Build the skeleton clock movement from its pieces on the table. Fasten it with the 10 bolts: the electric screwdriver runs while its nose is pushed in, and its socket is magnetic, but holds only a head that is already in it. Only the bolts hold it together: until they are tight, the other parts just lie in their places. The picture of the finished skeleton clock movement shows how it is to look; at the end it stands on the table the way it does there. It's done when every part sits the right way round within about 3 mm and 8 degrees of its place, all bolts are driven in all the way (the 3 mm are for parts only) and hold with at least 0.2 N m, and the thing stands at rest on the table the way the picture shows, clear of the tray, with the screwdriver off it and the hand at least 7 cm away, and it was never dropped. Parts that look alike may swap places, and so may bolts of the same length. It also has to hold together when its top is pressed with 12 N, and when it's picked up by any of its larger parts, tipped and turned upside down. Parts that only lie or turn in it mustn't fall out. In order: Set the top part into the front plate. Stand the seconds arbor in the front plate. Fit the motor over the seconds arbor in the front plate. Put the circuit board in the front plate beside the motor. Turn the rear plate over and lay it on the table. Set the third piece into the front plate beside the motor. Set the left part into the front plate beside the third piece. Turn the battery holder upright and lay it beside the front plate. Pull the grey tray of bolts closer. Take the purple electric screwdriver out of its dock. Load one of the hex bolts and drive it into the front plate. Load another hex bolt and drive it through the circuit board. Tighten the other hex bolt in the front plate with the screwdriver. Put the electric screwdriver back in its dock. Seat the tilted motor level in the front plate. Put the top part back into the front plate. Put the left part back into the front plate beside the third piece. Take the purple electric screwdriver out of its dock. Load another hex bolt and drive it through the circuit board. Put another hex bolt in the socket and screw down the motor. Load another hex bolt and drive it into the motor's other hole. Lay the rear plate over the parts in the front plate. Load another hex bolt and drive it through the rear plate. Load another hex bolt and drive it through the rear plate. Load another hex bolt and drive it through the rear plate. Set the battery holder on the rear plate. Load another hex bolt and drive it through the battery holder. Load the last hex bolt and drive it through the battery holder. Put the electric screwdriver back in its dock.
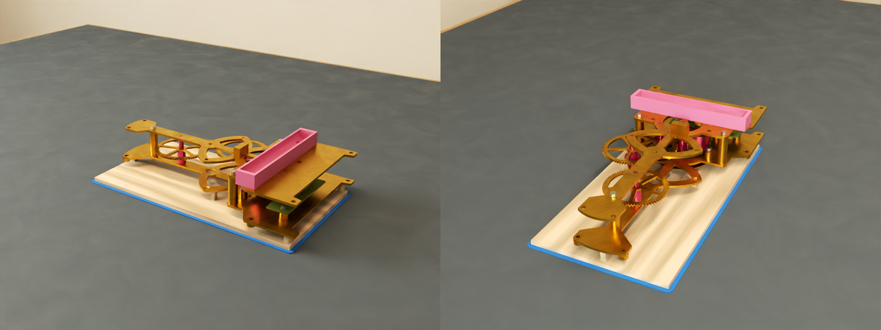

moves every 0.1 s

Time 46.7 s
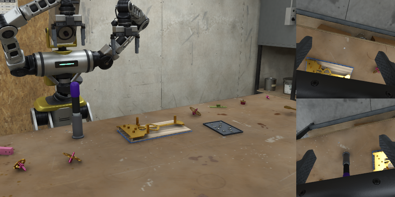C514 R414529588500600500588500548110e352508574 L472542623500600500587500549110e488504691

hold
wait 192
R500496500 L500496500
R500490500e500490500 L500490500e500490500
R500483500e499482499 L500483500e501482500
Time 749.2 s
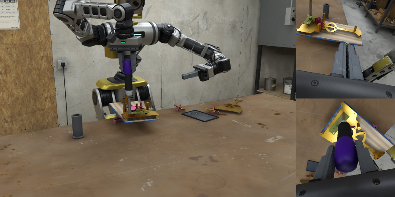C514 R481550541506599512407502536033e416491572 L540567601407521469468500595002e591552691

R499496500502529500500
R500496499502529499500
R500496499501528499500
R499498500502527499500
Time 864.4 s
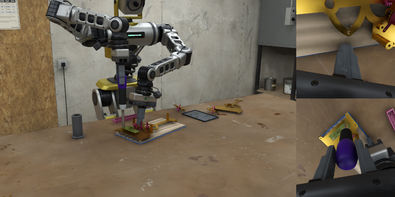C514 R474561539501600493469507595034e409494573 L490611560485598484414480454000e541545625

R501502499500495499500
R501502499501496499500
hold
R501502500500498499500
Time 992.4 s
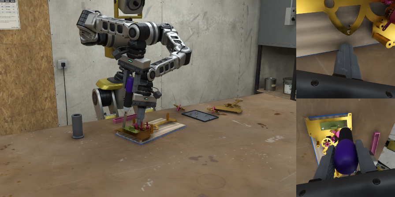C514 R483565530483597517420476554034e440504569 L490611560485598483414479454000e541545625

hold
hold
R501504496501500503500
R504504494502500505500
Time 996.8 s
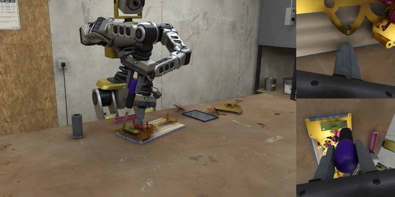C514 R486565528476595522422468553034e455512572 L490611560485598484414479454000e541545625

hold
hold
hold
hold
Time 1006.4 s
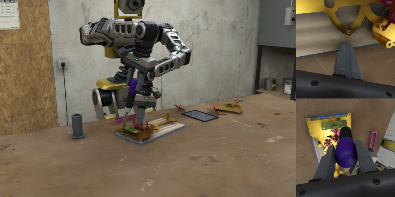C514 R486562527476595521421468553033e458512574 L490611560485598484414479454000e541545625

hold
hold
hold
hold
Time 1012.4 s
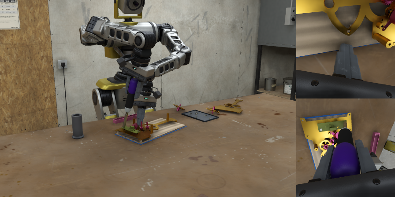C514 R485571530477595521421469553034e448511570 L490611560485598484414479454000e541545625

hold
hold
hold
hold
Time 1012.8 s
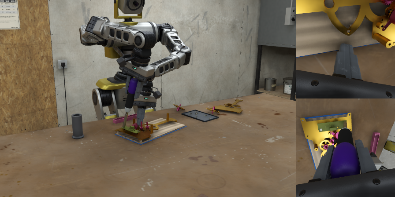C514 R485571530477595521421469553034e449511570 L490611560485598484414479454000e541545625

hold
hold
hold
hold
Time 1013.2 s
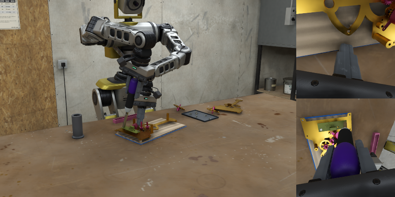C514 R485571530476595521421468553034e449511570 L490611560485598484414479454000e541545625

hold
hold
hold
hold
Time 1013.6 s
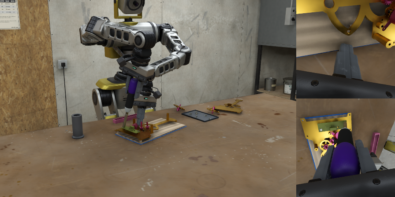C514 R485571530476595520421469553034e448510570 L490611560485598484414479454000e541545625

hold
hold
hold
hold
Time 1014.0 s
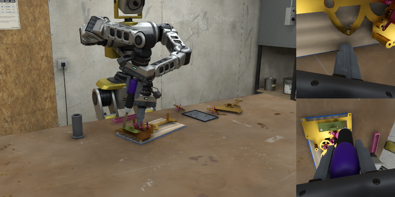C514 R485571530477595521421469553033e448510570 L490611560485598483414479454000e541545625

hold
R500504499
R500503499
hold
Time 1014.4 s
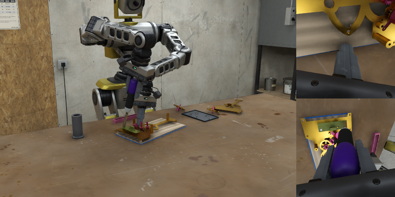C514 R485571530476595521421469553034e449511570 L490611560485598484414479454000e541545625

R500503499
R499504499
R499503498
hold
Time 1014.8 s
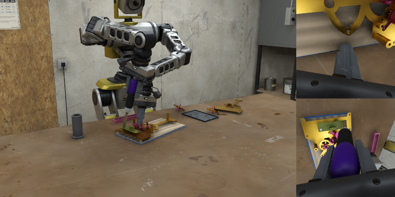C514 R485571530476595521421469553033e449511570 L490611560485598484414479454000e541545625

hold
R500503499
hold
hold
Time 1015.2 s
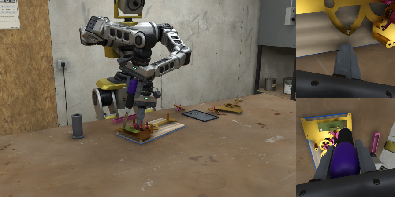C514 R485571530476595520421469553034e448510570 L490611560485598483414479454000e541545625

hold
hold
R499504499
R499503499
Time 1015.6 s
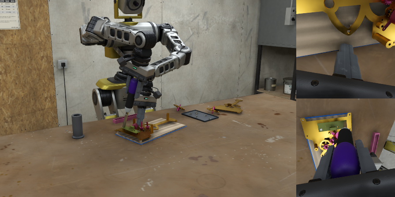C514 R485571530476595521421469553033e449511570 L490611560485598484414479454000e541545625

hold
hold
hold
hold
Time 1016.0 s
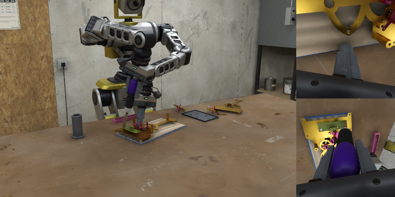C514 R485570530476595521421469553034e449511570 L490611560485598484414479454000e541545625

R500504498
R499503498
hold
hold
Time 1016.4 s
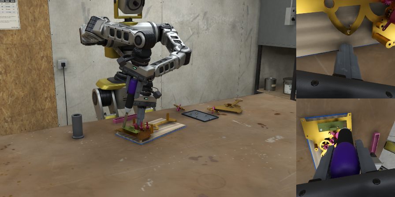C514 R485571530476595521421469553034e449511570 L490611560485598484414479454000e541545625

R500504499
R500503499
hold
hold
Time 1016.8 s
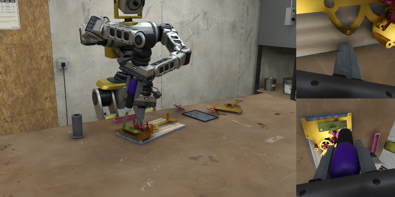C514 R485570530476595521421469553034e448510570 L490611560485598484414479454000e541545625

hold
hold
hold
hold
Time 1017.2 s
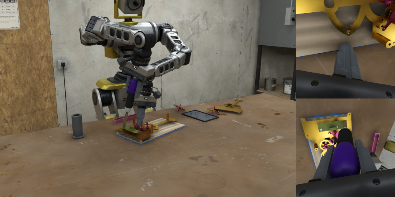C514 R485570530477595521421469553034e449511570 L490611560485598484414479454000e541545625

hold
hold
R502503500500500503500
R506504502498500506500
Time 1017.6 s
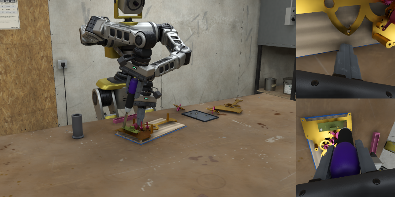C514 R485570530476595521422468553034e449511570 L490611560486598484414479454000e541545625

R509503503497500508500
R510502504496500508500
R510501503497500508500
R511501504497499508500
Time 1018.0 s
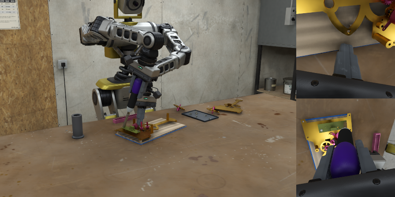C514 R488571532468593516425465556034e454511572 L490611560486598484414480454000e541544625

R510500503498499506500
R508499503499499505500
R506499501500499503500
R506499501
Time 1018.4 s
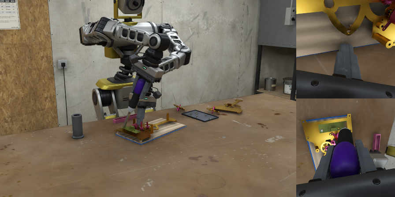C514 R490571533463592513427463557034e458512574 L490611559486598484414480454000e541544625

hold
hold
hold
hold
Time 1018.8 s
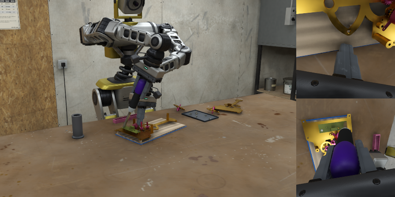C514 R490571533462592512427462556033e459512574 L490611559486598484414480454000e541544625

hold
hold
hold
hold
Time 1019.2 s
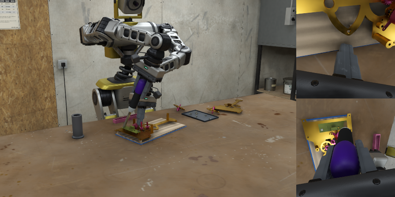C514 R490571533462592512427462556034e459512574 L490611559486598484414479454000e541545625

hold
hold
hold
R502501499
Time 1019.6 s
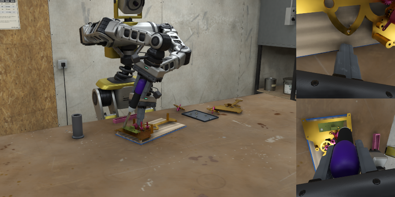C514 R491571533461591512427462556034e459512574 L490611559485598484414479454000e541545625

R500500499
hold
hold
hold
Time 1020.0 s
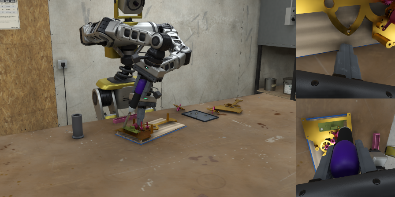C514 R491571533462592513427462556034e459512574 L490611559485598484414479454000e541545625

hold
R498500497501500499500
R495499495503500496500
R492498493504500494500
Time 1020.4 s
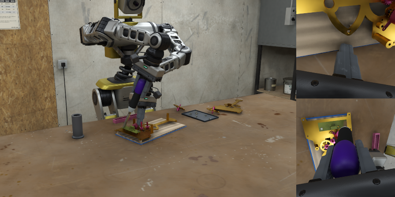C514 R490570533464592514426463555034e458512573 L490611559485598484414479454000e541545625

R491499492504500493500
R492499491504500493500
R492499491504500493500
R491500491504500493500
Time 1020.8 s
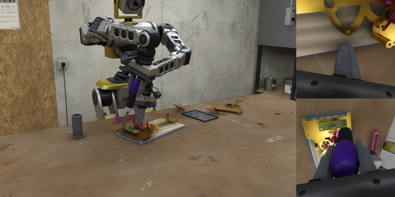C514 R486569530474594521422467553034e452511571 L490611559485598484414479454000e541545625

R491499492504500492500
R492499492504500493500
R493498492504500494500
R494498494504500495500
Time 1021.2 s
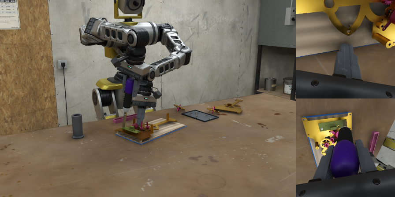C514 R482568527484595526419472551034e447512570 L490611559485598484414479454000e541545625

R496499495503500496500
R498500496
R500500498501500499500
hold
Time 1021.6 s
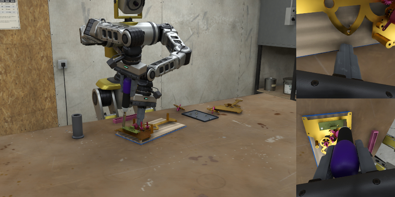C514 R481568527488595529418474550034e447513569 L490611559485598484414479454000e541545625

hold
hold
R500501498
hold
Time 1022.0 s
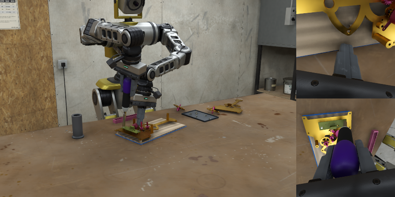C514 R481568527488595529418474551034e446513569 L490611559485598484414479454000e541545625

hold
hold
hold
hold
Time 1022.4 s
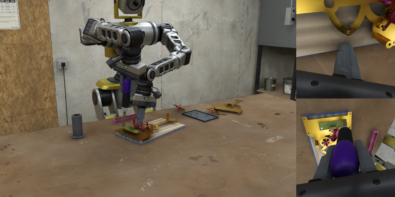C514 R481568526488595529418474551034e446513569 L490611559485598484414479454000e541545625

hold
hold
hold
hold
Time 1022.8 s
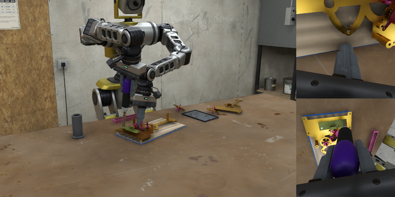C514 R481568526488595529418474551034e446513569 L490611559485598484414479454000e541545625

hold
hold
hold
hold
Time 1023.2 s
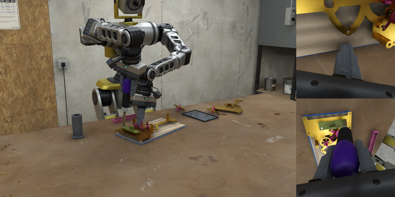C514 R481568526488595529418474551034e446513569 L490611559485598484414479454000e541545625

hold
hold
hold
hold
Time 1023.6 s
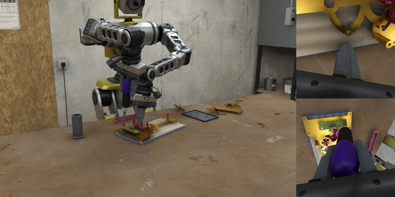C514 R481568526488595529418474551034e446513569 L490611559485598484414479454000e541545625

hold
hold
hold
R500502498
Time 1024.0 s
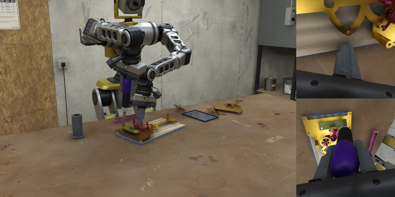C514 R481568526488595529418474551034e446513569 L490611559485598484414479454000e541545625

R501501498
hold
hold
hold
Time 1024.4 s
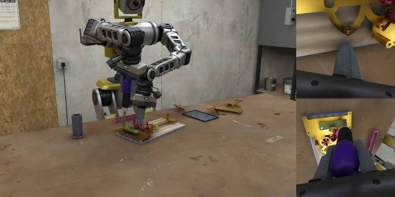C514 R481568527488595529418474551034e447513569 L490611559485598484414479454000e541545625

R500501498
hold
hold
hold
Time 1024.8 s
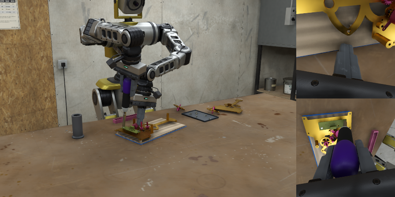C514 R481568526488595529418474551034e447513569 L490611559485598484414479454000e541545625

hold
hold
hold
hold
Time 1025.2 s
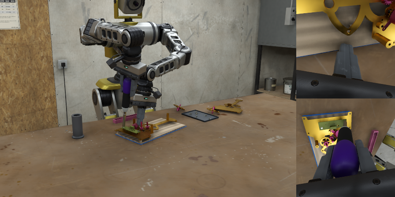C514 R481568526488595529418474551034e446513569 L490611559485598484414479454000e541545625

hold
hold
hold
hold
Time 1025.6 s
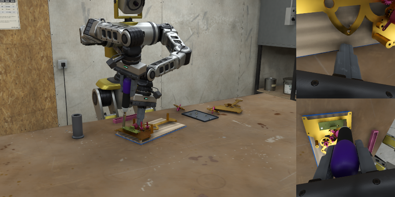C514 R481568526488595529418474551034e446513569 L490611559485598484414479454000e541545625

hold
hold
hold
hold
